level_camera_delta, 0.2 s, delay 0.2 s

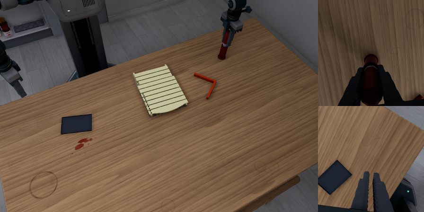R -579 915 692, 0 100 0, -74 0 68, 10. L 402 1015 1146, 3 100 2, 46 0 -89, 32. Base. Camera 1133, 2 82 57, 100 -2 0

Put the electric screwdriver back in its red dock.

R500500500500500500501 L500503500500500499468 B500500500
